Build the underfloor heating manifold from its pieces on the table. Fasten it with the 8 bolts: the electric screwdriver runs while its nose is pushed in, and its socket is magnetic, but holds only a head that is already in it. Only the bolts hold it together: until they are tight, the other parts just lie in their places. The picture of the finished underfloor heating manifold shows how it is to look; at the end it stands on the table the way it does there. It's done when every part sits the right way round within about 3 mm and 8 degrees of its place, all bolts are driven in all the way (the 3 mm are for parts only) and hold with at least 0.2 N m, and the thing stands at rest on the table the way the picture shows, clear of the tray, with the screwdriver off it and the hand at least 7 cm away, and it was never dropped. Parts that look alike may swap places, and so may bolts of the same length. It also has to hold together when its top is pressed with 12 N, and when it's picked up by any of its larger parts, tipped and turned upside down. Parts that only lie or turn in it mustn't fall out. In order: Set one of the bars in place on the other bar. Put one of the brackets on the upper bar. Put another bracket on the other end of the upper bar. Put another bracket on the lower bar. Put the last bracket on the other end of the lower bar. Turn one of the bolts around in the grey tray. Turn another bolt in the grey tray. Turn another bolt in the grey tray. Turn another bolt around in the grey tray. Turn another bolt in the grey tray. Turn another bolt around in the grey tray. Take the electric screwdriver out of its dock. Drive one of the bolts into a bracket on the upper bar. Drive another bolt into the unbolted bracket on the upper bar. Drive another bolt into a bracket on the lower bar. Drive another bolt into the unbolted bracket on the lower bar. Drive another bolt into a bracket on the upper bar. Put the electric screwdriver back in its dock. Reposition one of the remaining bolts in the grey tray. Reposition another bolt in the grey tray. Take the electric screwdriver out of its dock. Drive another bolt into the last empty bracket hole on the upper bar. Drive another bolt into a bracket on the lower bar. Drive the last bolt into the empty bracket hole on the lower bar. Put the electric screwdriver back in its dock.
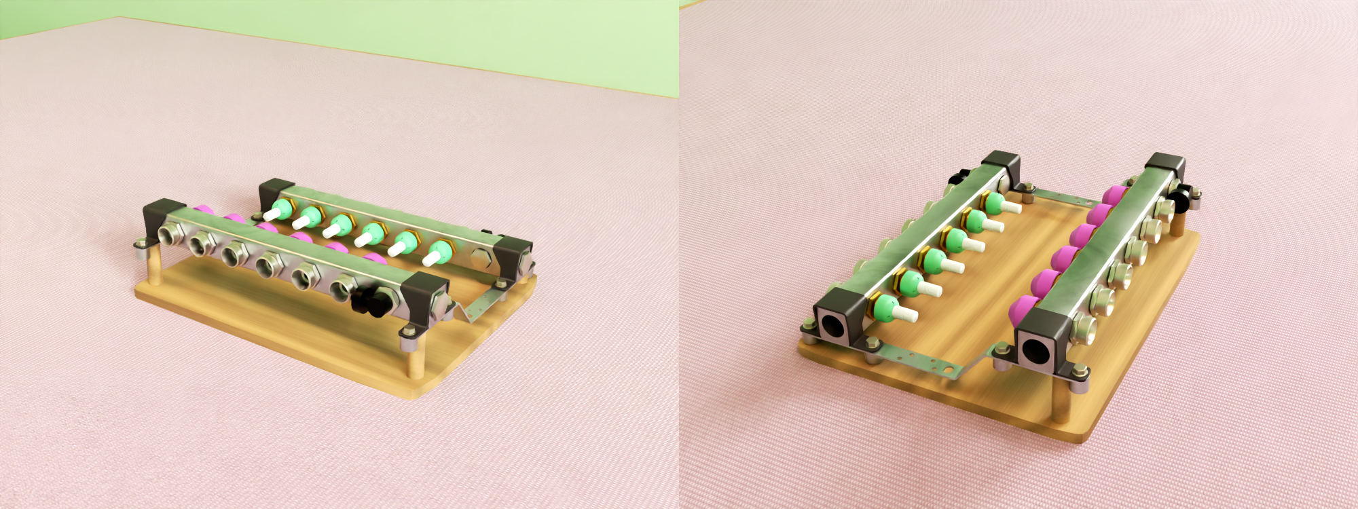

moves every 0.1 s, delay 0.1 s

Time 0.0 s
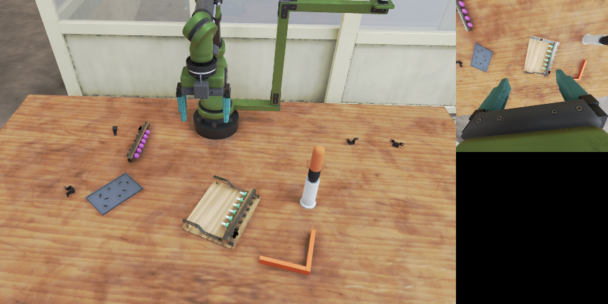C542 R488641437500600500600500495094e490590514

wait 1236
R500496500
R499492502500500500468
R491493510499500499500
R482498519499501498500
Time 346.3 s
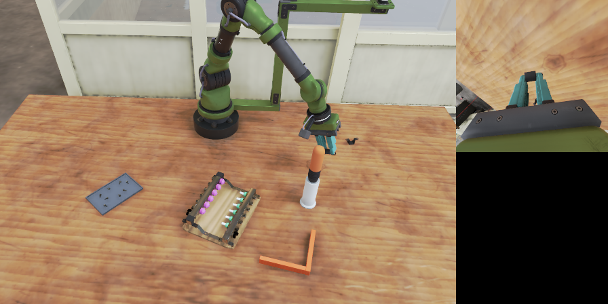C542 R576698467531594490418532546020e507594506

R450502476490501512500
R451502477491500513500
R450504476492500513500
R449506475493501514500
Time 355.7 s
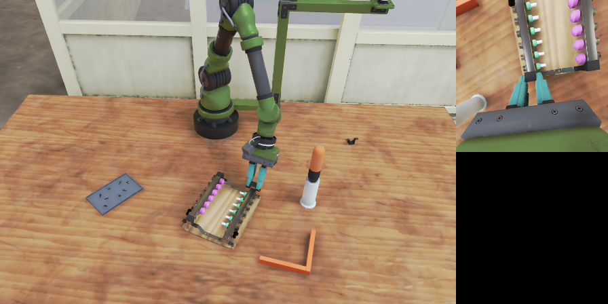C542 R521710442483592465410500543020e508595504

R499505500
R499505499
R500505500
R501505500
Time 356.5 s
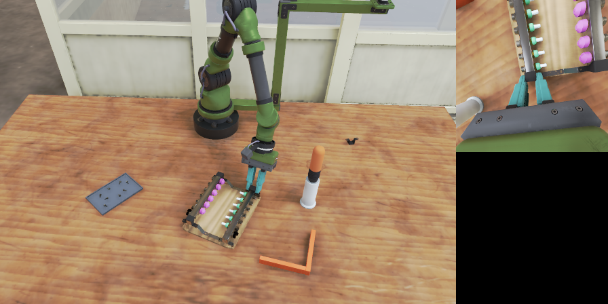C542 R521714442484592465410501543020e510597501

R500503499
R500503499
hold
R501501500
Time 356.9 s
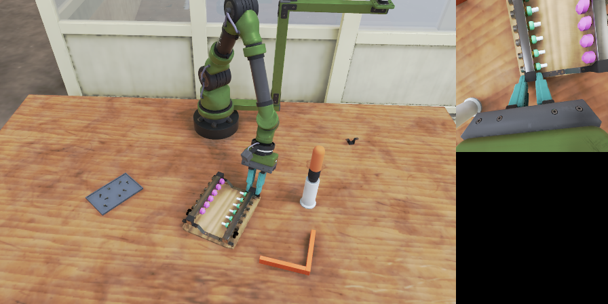C542 R521715442484592465410501543020e511597500

R501501500
R500501500
R500501500
hold
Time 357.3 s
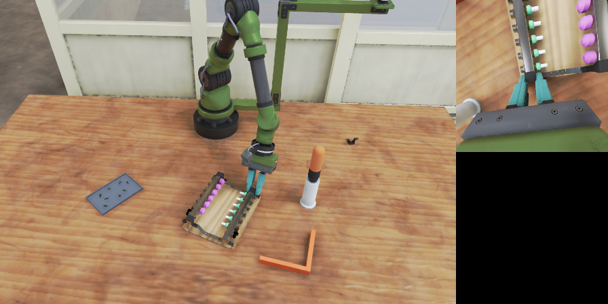C542 R521716442484592465410501543020e511597500

hold
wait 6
R500499501
hold
hold
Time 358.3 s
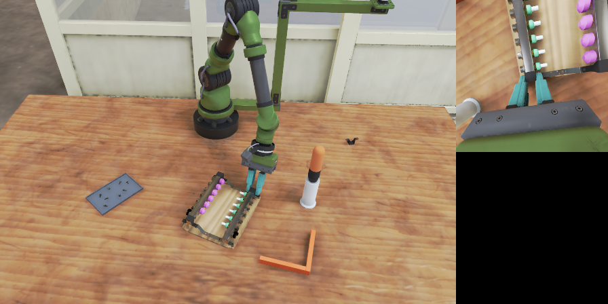C542 R521715442484592465410501543020e511597500

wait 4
R500500500500500500514
R500500500500500500509
hold
hold
hold
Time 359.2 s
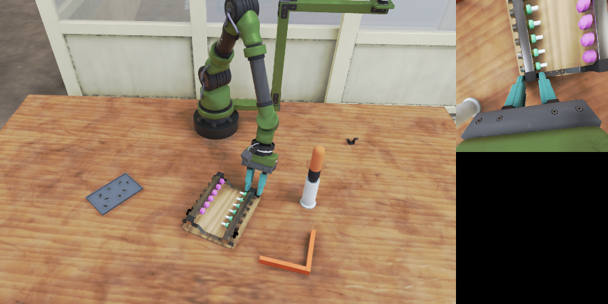C542 R521716442484592465410501543029e511597500

hold
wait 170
R501497500
R501492500
R502482500
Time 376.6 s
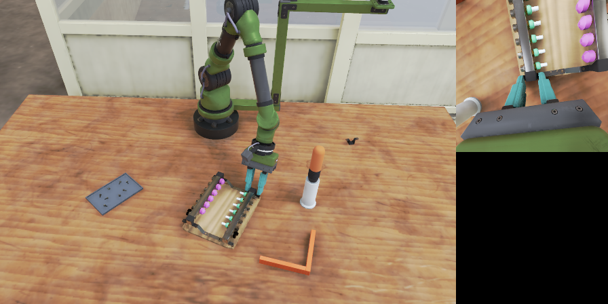C542 R521713442484592465410501543029e510597501

R503471500501499499531
R512465505503497497500
R523464512506495494500
R534470520510493493500
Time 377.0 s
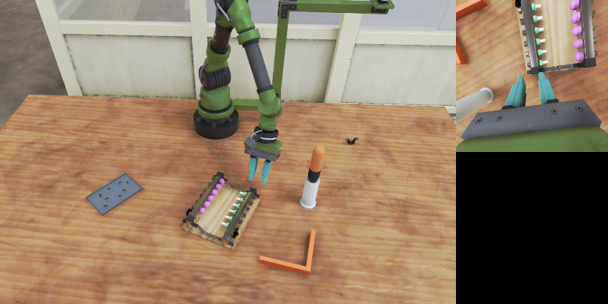C542 R528698446492595470408504538046e502592510

R542479525512492492500
R545486528514491491500
R546490529515491491500
R546493530515491493500
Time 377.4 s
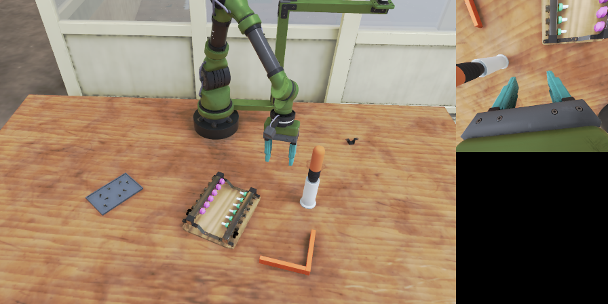C542 R545693456505599487405508529060e501591512

R546494530516491494500
R546495530517490494500
R545498530517491495500
R544500531517491497500e521513479
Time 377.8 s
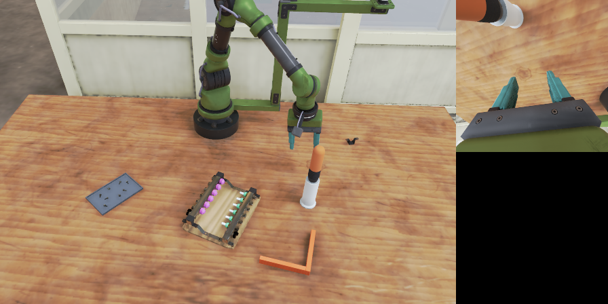C542 R565691469513598512402510517060e506594505

R544501531517491498500
R544503530517491499500
R544505531517490500500
R544507531516490501500
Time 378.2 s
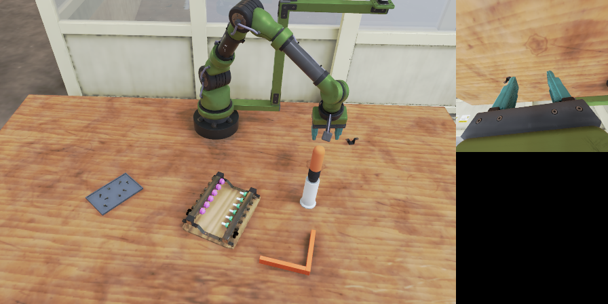C542 R586692484509591541400508504060e518603494

R544509529516491501500
R542513527516491503500
R539518528515491504500
R535524526514492504500
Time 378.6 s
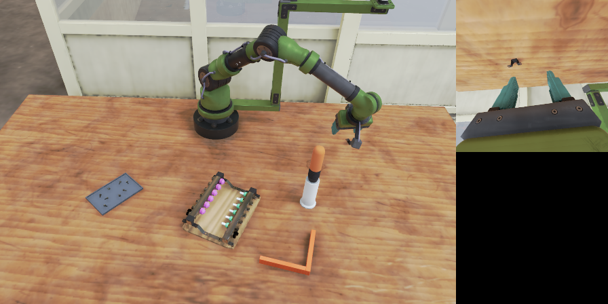C542 R602697495499580559400504493060e535621485

R529528522512493504500
R521528515508495503500
R513526508505497502500
R507521503e508524496
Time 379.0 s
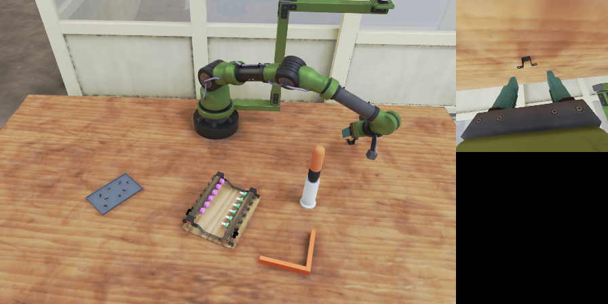C542 R611708502489571569401500485060e548640485

R503514501
R501507499
hold
hold
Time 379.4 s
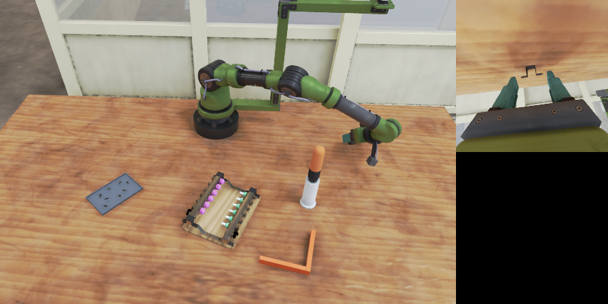C542 R612713502489571570401500485060e549644484

hold
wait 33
R500501500
R500503500
R500506500500499500500
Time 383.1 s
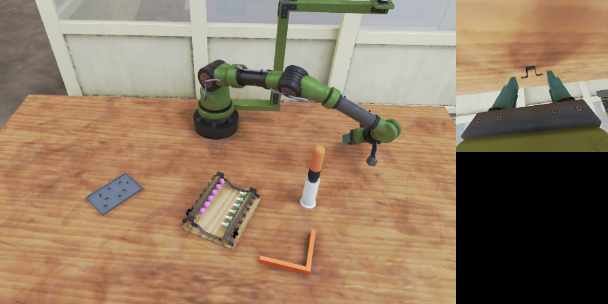C542 R612713502489571569401500485060e549644484

R500508500
R500508500
R500506499
R500504499
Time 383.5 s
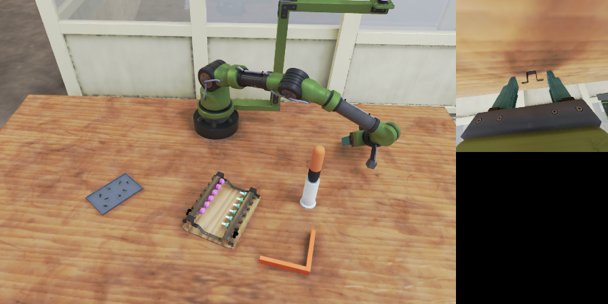C542 R612716502489571569401500484060e550646484

R500503500
R500502501
hold
hold
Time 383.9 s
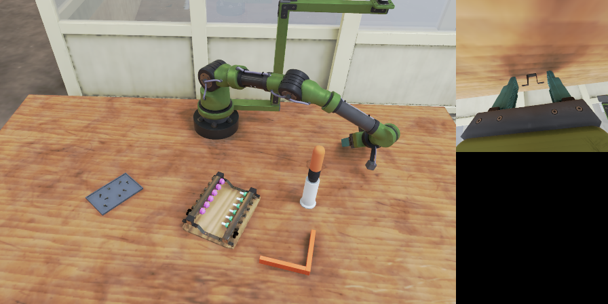C542 R612717502489571569401500484060e550647484

R500500500500500500474
hold
hold
hold
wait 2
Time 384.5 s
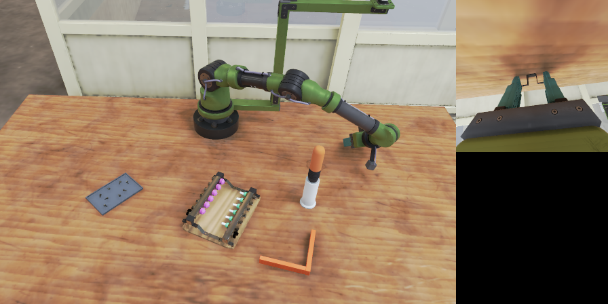C542 R612717502489571569401500484045e550647484

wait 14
R500496500
R499490500
R497480499500503502500
R496469498500506504500
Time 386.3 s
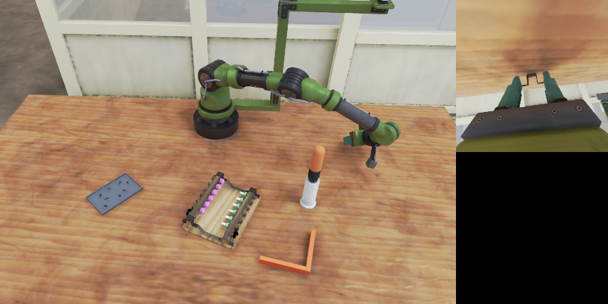C542 R611713502489571570401499486045e548643483

R494460496500513508500
R491455494500520514500
R487455493500526519500
R484458493501530521500
